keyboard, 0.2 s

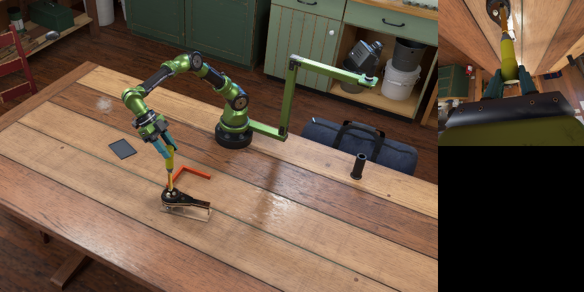R -133 1066 1216, 57 76 -31, 49 -1 87, 34. Camera 1348, 2 65 76, 100 -3 0

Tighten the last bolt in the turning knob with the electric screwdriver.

> x10
